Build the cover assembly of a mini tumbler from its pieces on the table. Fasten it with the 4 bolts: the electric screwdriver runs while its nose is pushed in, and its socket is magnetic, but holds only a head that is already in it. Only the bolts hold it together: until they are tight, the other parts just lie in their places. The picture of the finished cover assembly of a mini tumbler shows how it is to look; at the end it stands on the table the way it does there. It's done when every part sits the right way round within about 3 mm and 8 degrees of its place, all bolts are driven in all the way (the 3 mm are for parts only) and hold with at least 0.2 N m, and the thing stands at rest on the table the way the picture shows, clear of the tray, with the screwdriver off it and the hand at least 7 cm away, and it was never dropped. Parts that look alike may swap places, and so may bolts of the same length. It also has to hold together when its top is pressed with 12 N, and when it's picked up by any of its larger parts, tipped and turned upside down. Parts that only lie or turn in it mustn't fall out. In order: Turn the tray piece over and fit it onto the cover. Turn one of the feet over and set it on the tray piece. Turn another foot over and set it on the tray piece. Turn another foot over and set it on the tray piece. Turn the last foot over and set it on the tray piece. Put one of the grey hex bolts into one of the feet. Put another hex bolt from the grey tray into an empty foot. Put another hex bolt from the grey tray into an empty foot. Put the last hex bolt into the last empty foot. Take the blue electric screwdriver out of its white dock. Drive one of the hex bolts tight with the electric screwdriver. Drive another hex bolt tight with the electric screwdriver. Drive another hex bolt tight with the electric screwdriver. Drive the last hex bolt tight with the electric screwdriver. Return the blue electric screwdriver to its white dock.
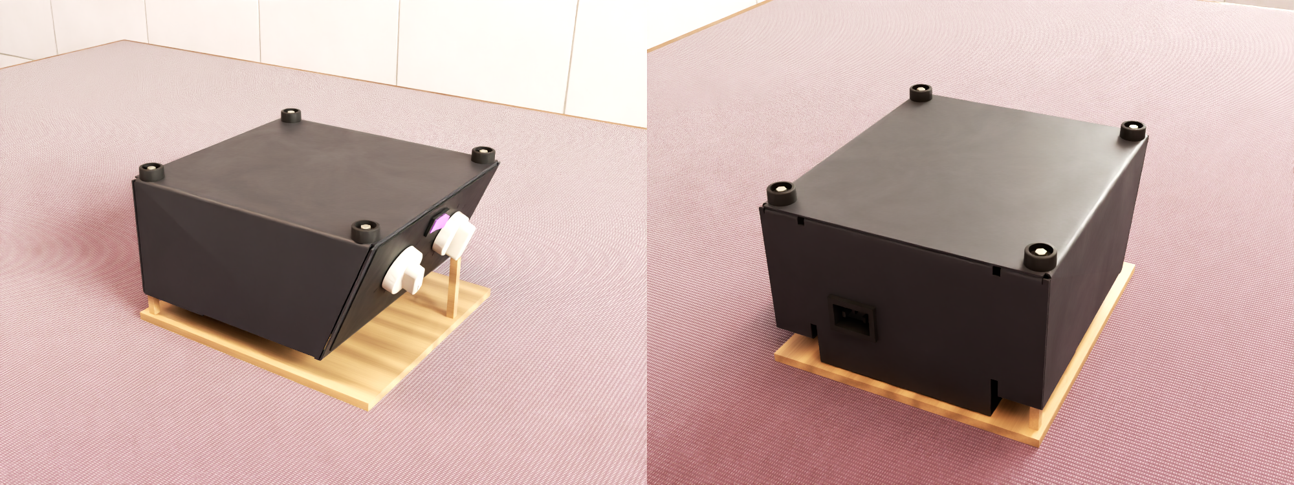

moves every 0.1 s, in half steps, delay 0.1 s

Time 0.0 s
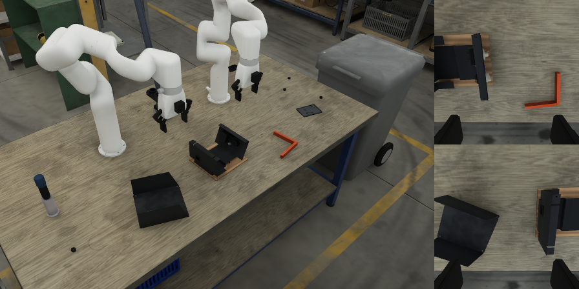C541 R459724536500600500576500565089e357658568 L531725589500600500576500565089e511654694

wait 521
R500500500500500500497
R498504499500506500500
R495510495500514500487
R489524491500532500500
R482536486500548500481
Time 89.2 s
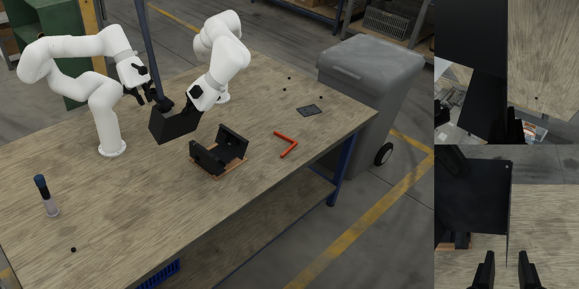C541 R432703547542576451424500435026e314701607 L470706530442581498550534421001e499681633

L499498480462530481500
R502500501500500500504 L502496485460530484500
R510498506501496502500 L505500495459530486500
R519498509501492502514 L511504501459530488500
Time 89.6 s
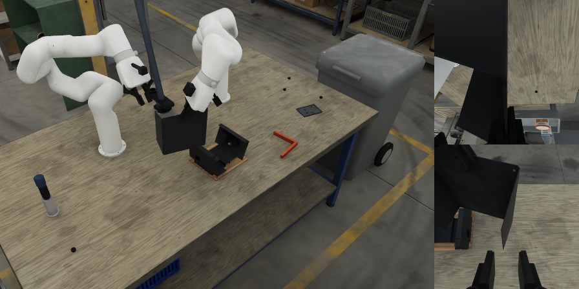C541 R432703547542576451424500435028e314700607 L470706526451586487533504406001e494675639

R533498516501486504500 L513506511458530491500
R547496520504480505518 L519508518459528495500
R561494525504476507500 L524512527460528496500
R568492527504472507523 L527516532458530499500
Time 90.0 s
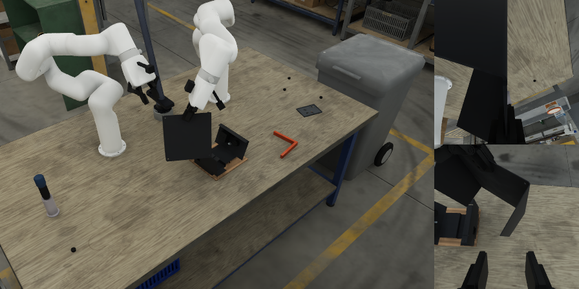C541 R440702551545579458432499427050e317691601 L473708528453583471512473404001e493664654

R569496531504470507500e528438449 L531518539457530501500
R569496531504470505520 L539522543455530504500
R574498534504468505500 L545524552456530506500
R576498535504468505514 L547526558458530507500
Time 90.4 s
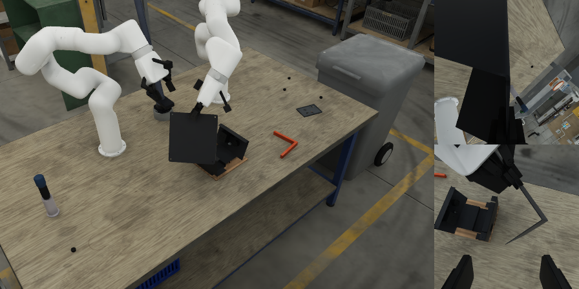C541 R454701557548582469449497414078e324678592 L479713536445572458491445417001e500657668

R582498536505466503500 L550528563459530509500
R582496534504466501503 L553530564459530511500
R575496531502468501500 L555534566461528515500
R566498528502472501500 L559534565461528517500
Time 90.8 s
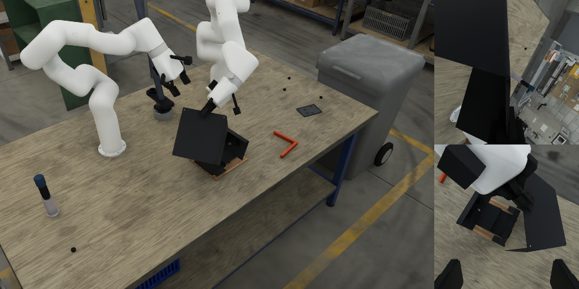C541 R470701565551584483471499404089e336667584 L489720549431555452480422440001e506655677

R547498520502480499500 L559536563464528518500
R530498512502486499500 L561538562465528518500
L564538559468526521500e500516438
L566536559469526523500
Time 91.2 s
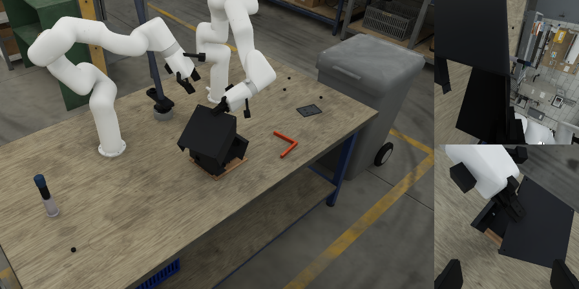C541 R479700569552585491484499401089e342663581 L500728562417534456480408466001e508656671

L568540558467526524500
R500500500 L563544557469526525500
L556544553474524526500
L545534544478522525500
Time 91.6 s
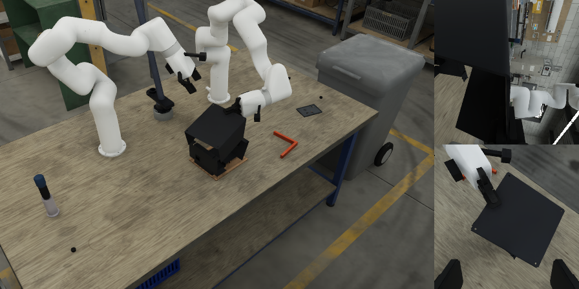C541 R479700569552585491484500401089e342663581 L513736574407514467489401489001e513665651

L533526530484516519500
L520518519491510513500
L508508512
L502502506497502505500
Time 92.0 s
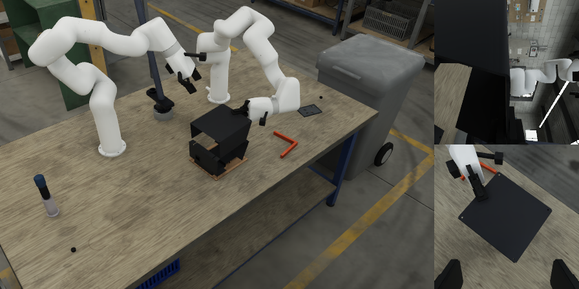C541 R479700569552585491484500401089e342663581 L519741580403502475498400499001e519673643

L498498501497500505500
hold
hold
hold
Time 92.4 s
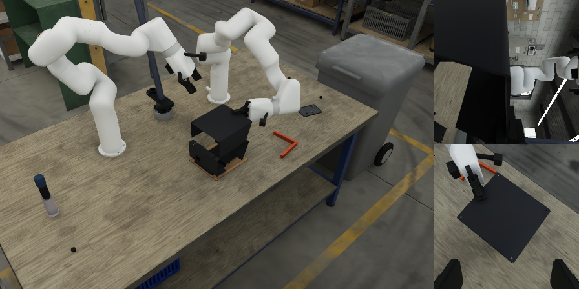C541 R479700569552585491484500401089e342663581 L519741581403501475499400499001e519673643

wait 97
L501498502
L502500501495500505500
L502504501
L501510502496500507500
L499514502e502516483
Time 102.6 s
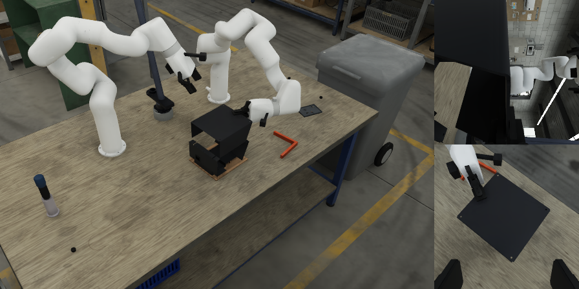C541 R479700569552585491484500401089e342663581 L520742581403500475500400500001e520674642

L501520502497500505500
L500522500
L499526498
L498532499
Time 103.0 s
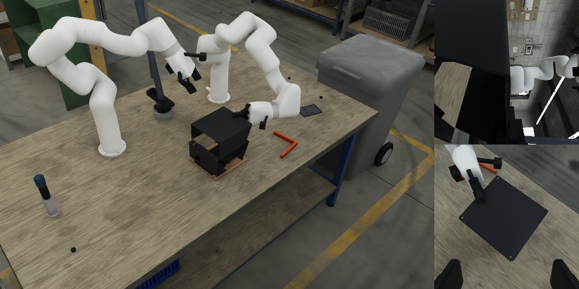C541 R479700569552585491484500401089e342663581 L520747581403498475502400501001e520677639

L496532499
L498532499
L497530497
L497530497
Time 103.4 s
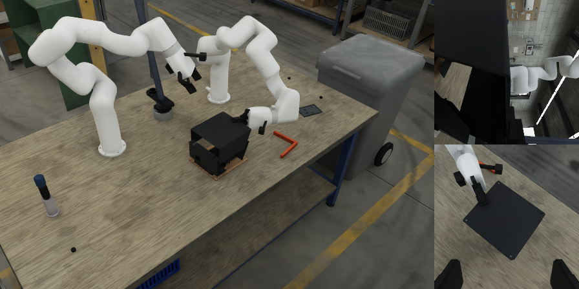C541 R479700569552585491484500401089e342663581 L519754581403498475502400501001e522681635

L495524497
L496518499
L498510499
hold
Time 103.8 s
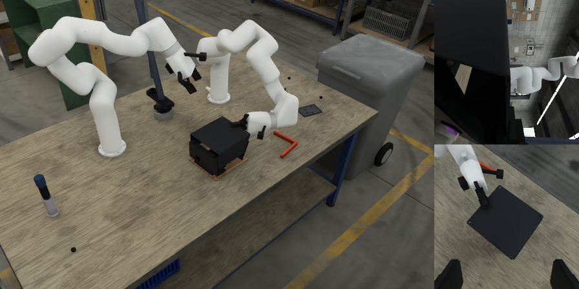C541 R479700569552585491484500401089e342663581 L518759580403498475502400501001e522684634

hold
hold
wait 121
L498500499
L498502499498498501500
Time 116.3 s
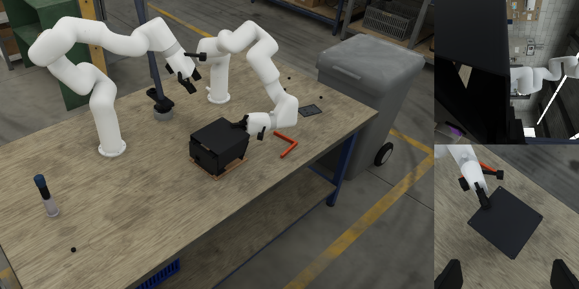C541 R479700569552585491484500401089e342663581 L518759580403498475502400501001e522684633

L498502499500498500500
L499502496502498499500
L497504497502500499500e492504494
L495506497502500499500
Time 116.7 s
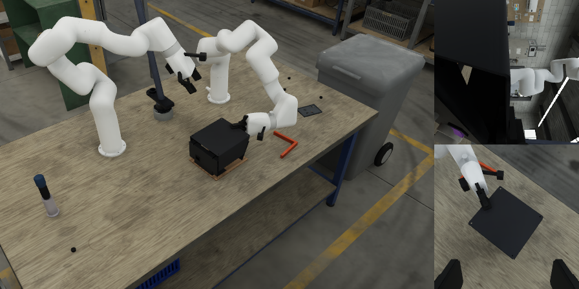C541 R479700569552585491484500401089e342663581 L518760579403501474500400499001e521683633

L498504499500500500500
L499504498500500500500
L498502499498500501514
L498500499499500502504
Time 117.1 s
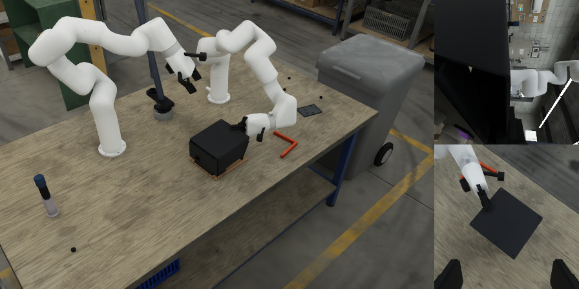C541 R479700569552585491484500401089e342663581 L518762579403503474497400496001e520683633

hold
hold
L502500501
L505500503
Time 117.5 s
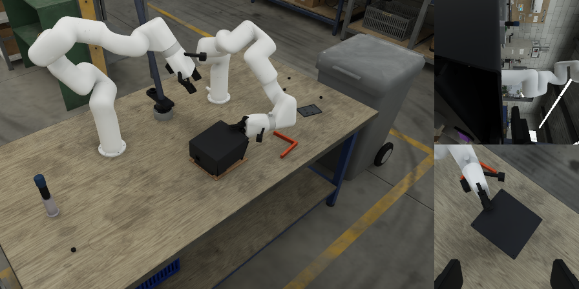C541 R479700569552585491484500401089e342663581 L517762579403503474498400497011e520684633

L508500506
L508500508
L510500508499500498500
L508500506503500495500
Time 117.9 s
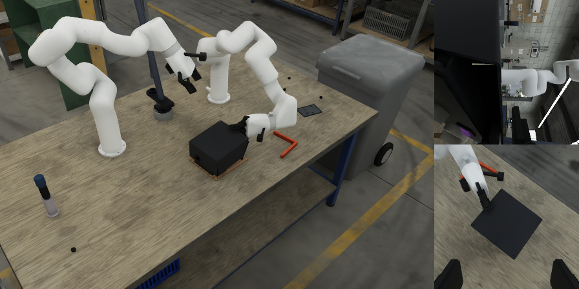C541 R479700569552585491484500401089e342663581 L519762580403502474498400497011e521684633

L508498506506500492500
L505498505508500490500
L505498503511500487500
L503498503513500486500
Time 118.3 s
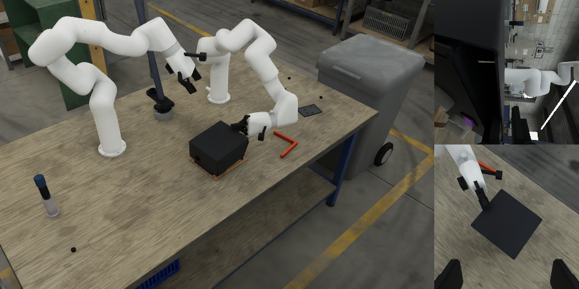C541 R479700569552585491484500401089e342663581 L520762581404509474492401493010e519681635

L503498503515500486500
L503498503515500486500
L502498501514502484500
L505498503514500484500
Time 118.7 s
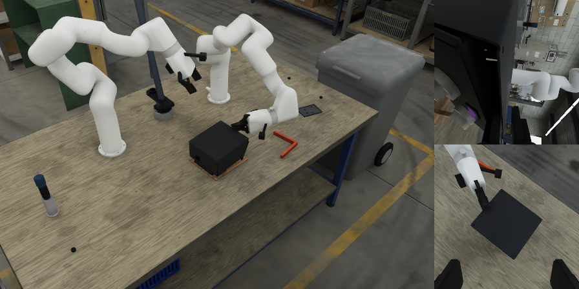C541 R479700569552585491484500401089e342663581 L520762581405521476483403483010e515676638

L503500503514500484500
L503500503512500484500e478486512
L501500504512502484500
L503500503515500486500
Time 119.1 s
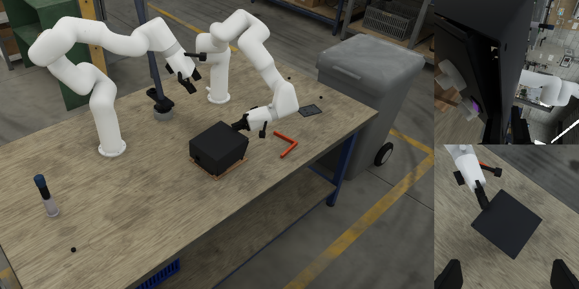C541 R479700569552585491484500401089e342663581 L521762582408534478472408474010e511673641

L503500503515500486500
L502498501513500486500
L502498501511500487500
L502498501509500489500
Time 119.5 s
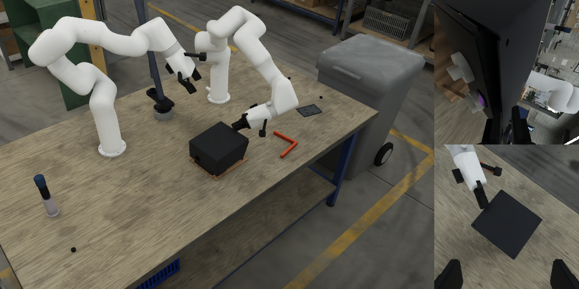C541 R479700569552585491484500401089e342663581 L521762583413545483463415464010e508670644

L502502501506500492500
L503504503
L505506503
L507504504
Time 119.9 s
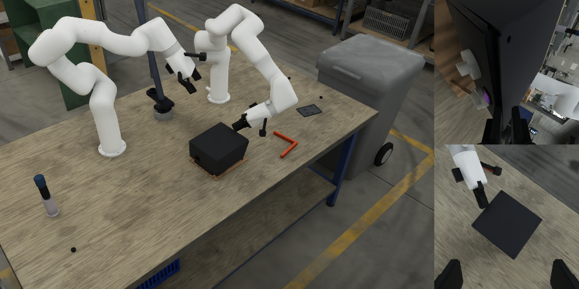C541 R479700569552585491484500401089e342663581 L522762583414549484460417461010e507670644

L508502506
L512496507
L519490509
L522484511
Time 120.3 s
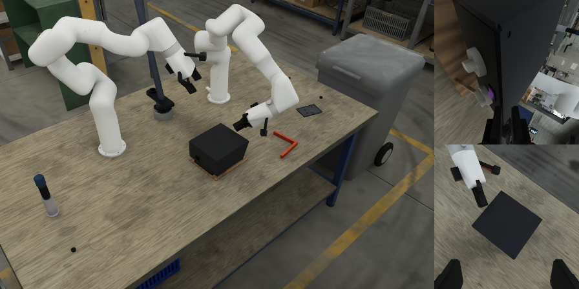C541 R479700569552585491484500401089e342663581 L524762584414549484460417461010e508670644

L522480511
L519484507e502500499
L514488506
L505494505
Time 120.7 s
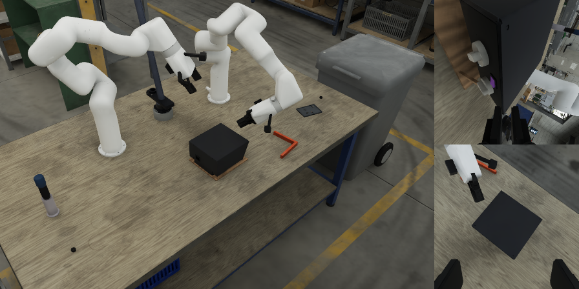C541 R479700569552585491484500401089e342663581 L528759586414549484460417461010e509669645

hold
hold
hold
L500500500
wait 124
L502494501
L506488500
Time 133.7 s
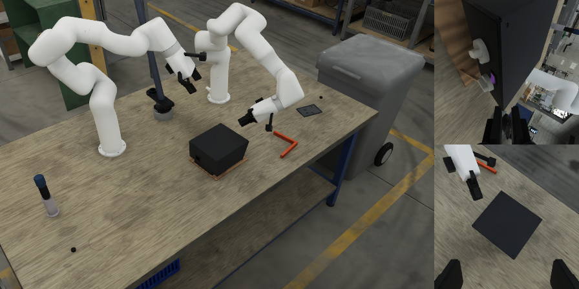C541 R479700569552585491484500401089e342663581 L528758587414549484460417461010e509669645

L515476500
L519466501499502498500
L511456503499506490500
L495452504499512480503
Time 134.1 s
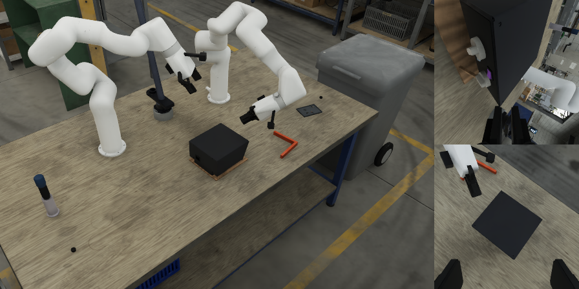C541 R479700569552585491484500401089e342663581 L531753587415550484459417462010e510667648

L472458504497522466503
L460470507496528455503
L446480507494532448495
L446492508491532444500
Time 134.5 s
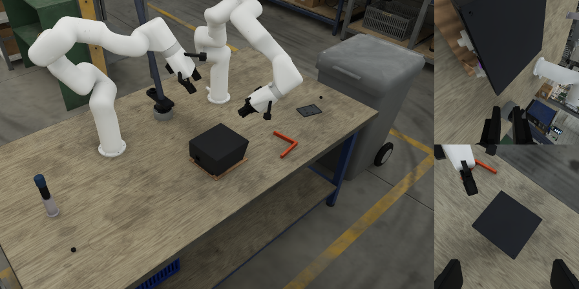C541 R479700569552585491484500401089e342663581 L524745589431573497431433473013e505658666

L443502505487534444500
L441508504482534443500
L439514504478534444500
L438518502475534447494
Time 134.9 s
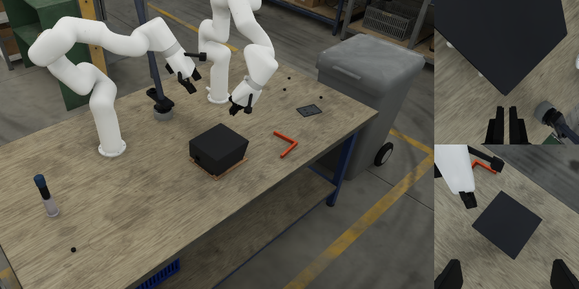C541 R479700569552585491484500401089e342663581 L514746589459591502409459494005e515654688

L438522502473534447500
L437524503469534448500
L438526502466534451500
L440528502465534454500
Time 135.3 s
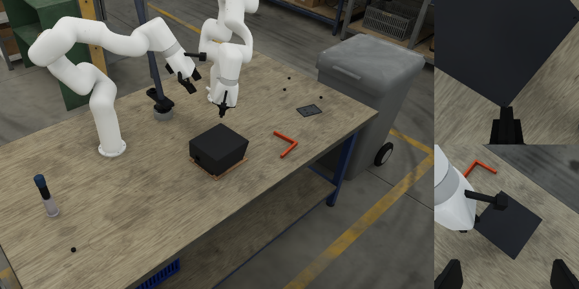C541 R479700569552585491484500401089e342663581 L502750589493599489402496521000e517655696

L442536499461534457500
L438548500459534457500e473496499
L443558503458532462500
L447560504460530467500
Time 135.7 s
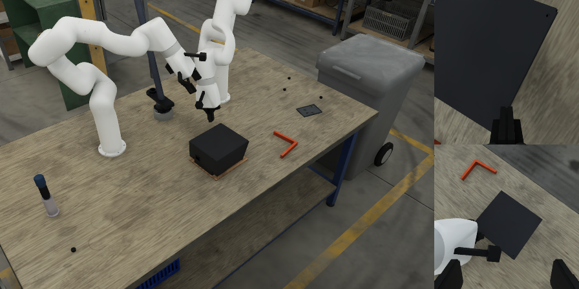C541 R479700569552585491484500401089e342663581 L490758588518591463414533538000e512654696

L461558502469526477500
L478548496479518485500
L496530486487510491500
L505516486493506496500
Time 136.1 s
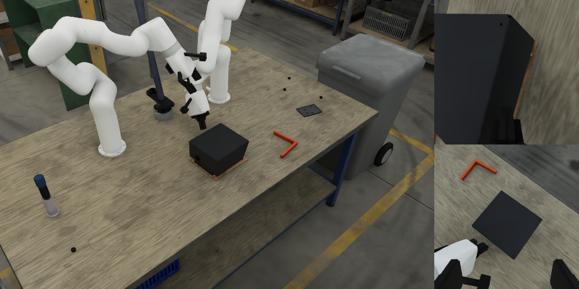C541 R479700569552585491484500401089e342663581 L484769587524578442427554543000e505654687

L513508486
L511506493
L507502494
hold
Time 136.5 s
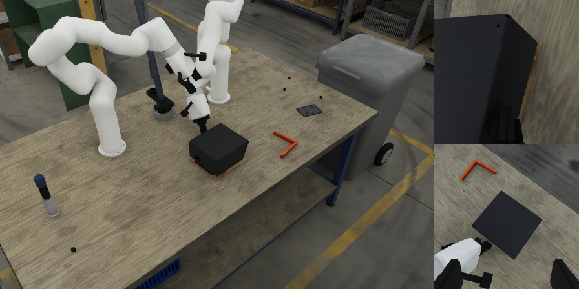C541 R479700569552585491484500401089e342663581 L486770586524577441428555543000e504654685

L500500500
hold
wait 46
L501500498
L503498497
